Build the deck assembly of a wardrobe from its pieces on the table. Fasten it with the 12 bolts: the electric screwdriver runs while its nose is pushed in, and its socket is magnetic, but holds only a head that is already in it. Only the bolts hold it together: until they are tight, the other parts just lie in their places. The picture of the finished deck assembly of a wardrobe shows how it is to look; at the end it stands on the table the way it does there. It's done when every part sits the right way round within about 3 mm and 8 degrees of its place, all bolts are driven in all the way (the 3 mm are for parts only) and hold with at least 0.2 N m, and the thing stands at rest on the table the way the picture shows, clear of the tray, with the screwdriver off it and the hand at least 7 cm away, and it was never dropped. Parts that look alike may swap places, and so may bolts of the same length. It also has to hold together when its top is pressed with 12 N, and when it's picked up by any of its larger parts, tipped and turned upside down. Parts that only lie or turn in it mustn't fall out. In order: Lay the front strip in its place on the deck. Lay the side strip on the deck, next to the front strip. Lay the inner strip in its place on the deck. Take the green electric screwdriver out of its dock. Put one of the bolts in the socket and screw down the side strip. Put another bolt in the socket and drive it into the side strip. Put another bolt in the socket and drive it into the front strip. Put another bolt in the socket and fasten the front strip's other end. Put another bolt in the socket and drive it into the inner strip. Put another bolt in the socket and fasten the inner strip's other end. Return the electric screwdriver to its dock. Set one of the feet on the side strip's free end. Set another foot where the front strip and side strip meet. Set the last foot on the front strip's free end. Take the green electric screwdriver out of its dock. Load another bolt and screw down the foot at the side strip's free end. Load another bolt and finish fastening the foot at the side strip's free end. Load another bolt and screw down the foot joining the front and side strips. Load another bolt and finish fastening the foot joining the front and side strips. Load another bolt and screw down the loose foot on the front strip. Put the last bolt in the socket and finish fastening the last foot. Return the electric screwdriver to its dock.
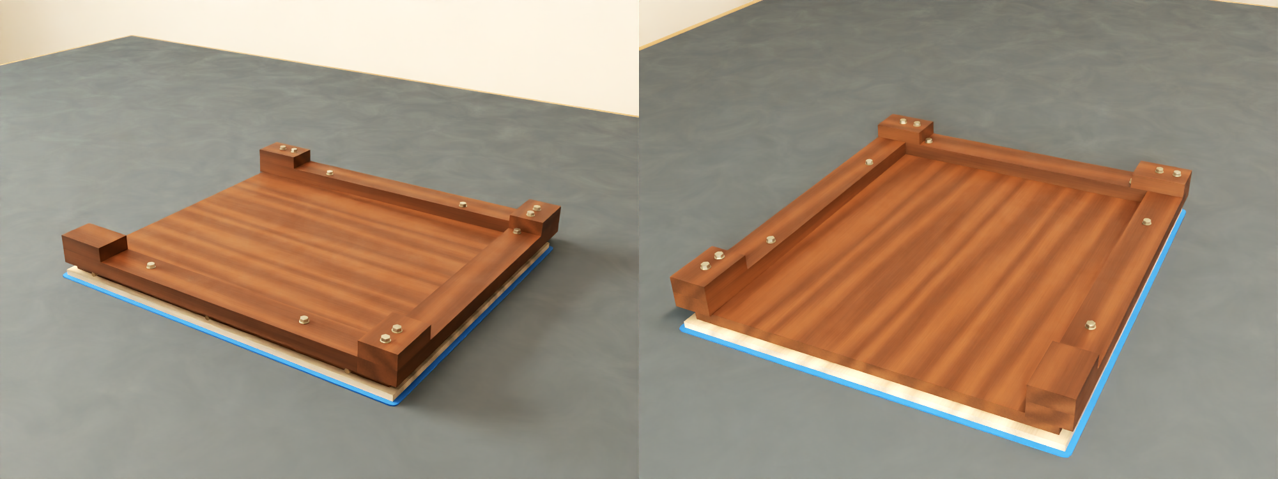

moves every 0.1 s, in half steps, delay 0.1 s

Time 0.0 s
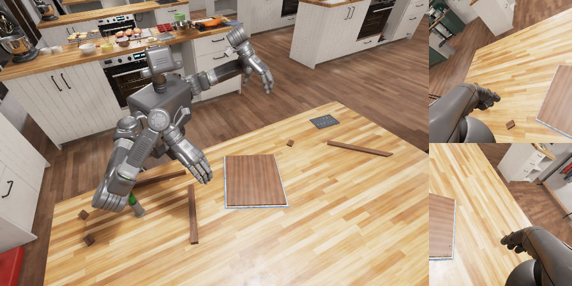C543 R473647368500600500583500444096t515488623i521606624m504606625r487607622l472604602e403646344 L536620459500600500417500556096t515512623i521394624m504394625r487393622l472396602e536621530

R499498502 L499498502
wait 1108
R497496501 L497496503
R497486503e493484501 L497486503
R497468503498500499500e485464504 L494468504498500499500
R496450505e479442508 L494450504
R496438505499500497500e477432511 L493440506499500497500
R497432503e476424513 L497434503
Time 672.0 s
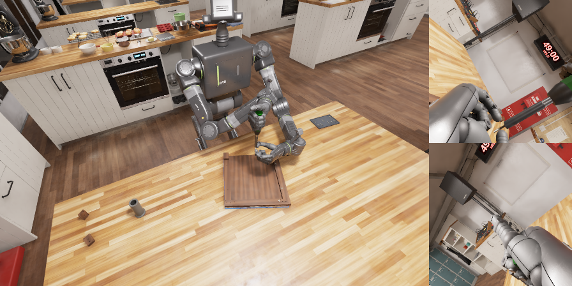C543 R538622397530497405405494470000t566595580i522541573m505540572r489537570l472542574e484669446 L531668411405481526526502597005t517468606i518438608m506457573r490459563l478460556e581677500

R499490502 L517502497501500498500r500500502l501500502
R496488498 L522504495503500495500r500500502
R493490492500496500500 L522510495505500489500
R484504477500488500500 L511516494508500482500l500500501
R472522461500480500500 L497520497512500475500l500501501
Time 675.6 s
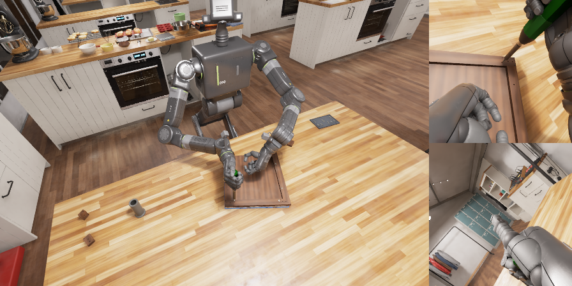C543 R519659362578497438437495422000t566595580i522541573m505540572r489537570l472542574e430673447 L520690409423552536502445584005t517468606i518438608m506457574r490460566l479461560e590655485

hold
hold
hold
hold
hold
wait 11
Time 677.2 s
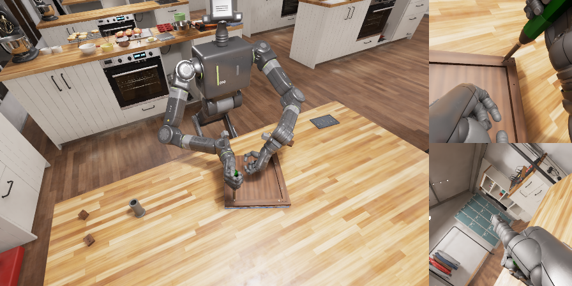C543 R519659362578497438437495422000t566595580i522541573m505540572r489537570l472542574e430673447 L520690409423552536502445584005t517468606i518438608m506457574r490460566l479461560e590655485

hold
hold
hold
hold
hold
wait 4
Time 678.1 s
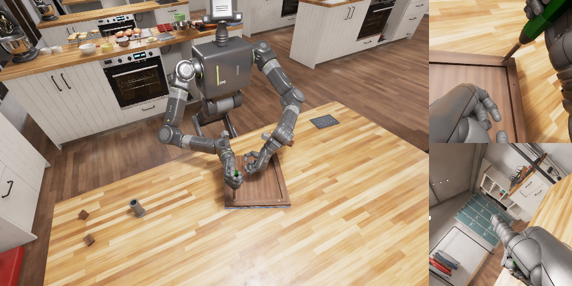C543 R519659362578497438437495422000t566595580i522541573m505540572r489537570l472542574e430673447 L520690409423552536502445584005t517468606i518438608m506457574r490460566l479461560e590655485

hold
hold
hold
hold
hold
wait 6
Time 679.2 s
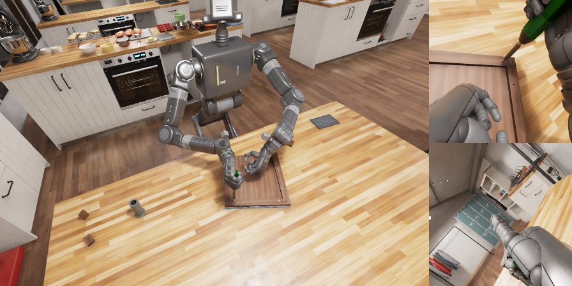C543 R519659362578497438437495422000t566595580i522541573m505540572r489537570l472542574e430673447 L520690409423552536502445584005t517468606i518438608m506457574r490460566l479461560e590655485

hold
hold
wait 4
R501498503
R501500503
R503502503
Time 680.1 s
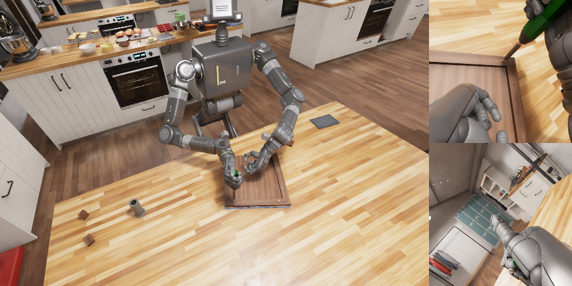C543 R519659362578497438437495422000t566595580i522541573m505540572r489537570l472542574e430673447 L520690409423552536502445584005t517468606i518438608m506457574r490460566l479461560e590655485

R503504503
R501504503
R501504503
R501504503
R501504503
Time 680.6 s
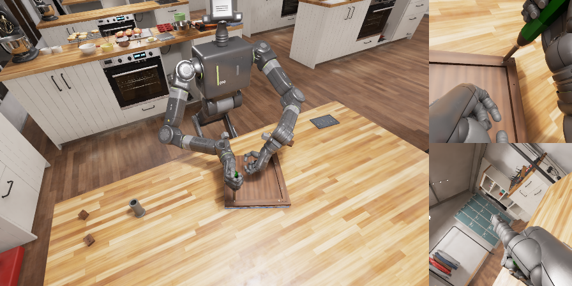C543 R519661362578497438437495422000t566595580i522541573m505540572r489537570l472542574e430674448 L520690409423552536502445584005t517468606i518438608m506457574r490460566l479461560e590655485

R501506503
R501506503
R501508503
R501508503
R501508503
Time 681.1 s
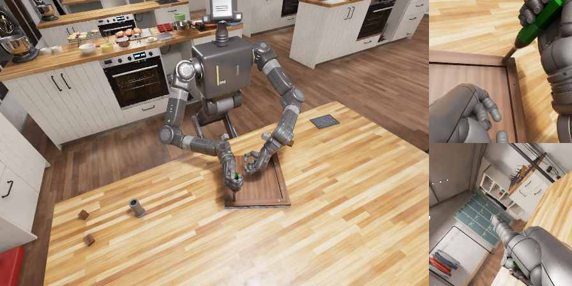C543 R519663362578497438438495422000t566595580i522541573m505540572r489537570l472542574e431674449 L520690409423552536502445584005t517468606i518438608m506457574r490460566l479461560e590655484

R501508503
R501496503
hold
hold
hold
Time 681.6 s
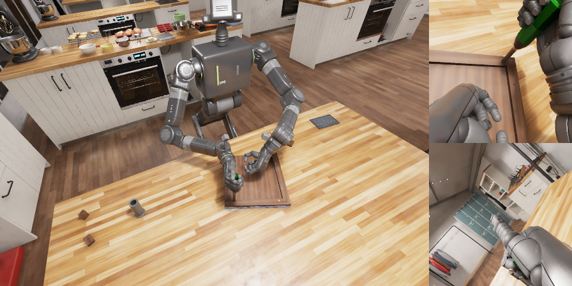C543 R519664362578497438438495422000t566595580i522541573m505540572r489537570l472542574e431675449 L520690409423552536502445584005t517468606i518438608m506457574r490460566l479461560e590655484

hold
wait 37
L504498506
R500500504 L514498513502496496500t500497499i500503499m500500499r500500499l500500499
R500502504 L529500524503490493500t501495498i501505498m500500497r500500497l500500498
R500504504 L551504541503484488500t501493497i501507497l501500497
